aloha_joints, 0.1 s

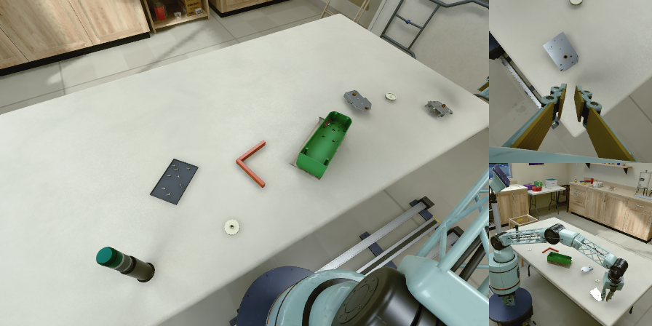R joints 44 64 42 9 85 -119, 787 -663 107, -2 24 -97, 96 -28 -9, 21. Torso joints 7. Base. Head 2 57. Camera 50 213 664, 55 2 -84, 4 -100 0
[0.767, 1.113, 0.739, 0.154, 1.484, -2.075, 0.12, 0.007, 0.000, 0.000, 0.000, 0.043, 0.989]

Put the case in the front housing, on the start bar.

[0.759, 1.169, 0.644, 0.195, 1.629, -2.298, 0.12, 0.007, 0.000, 0.000, 0.000, 0.043, 0.988]
